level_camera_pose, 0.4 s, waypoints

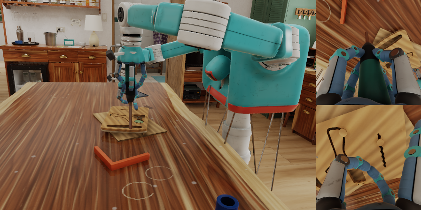R -118 335 1061, 0 100 0, 87 0 49, 0, tips 0 -5 111, 89 0 114, 0 6 111, -92 0 112. L -78 186 782, 0 100 5, -99 0 -14, 21, tips 0 18 122, 17 0 122, 0 -16 122, -17 0 123. Base. Camera 1166, 1 30 95, 100 -5 0
R470584515500600500587500549000t500500500i500500500m500500500r500500500 L481547446500600505401500486021t500500500i500500500m500500500r500500500 B500500500

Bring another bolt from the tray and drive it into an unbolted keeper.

R471587501500600500587500548000t500501499i503500497m500498499 L481546446500600505401500486006t500474484i467501476m502535473r540501460
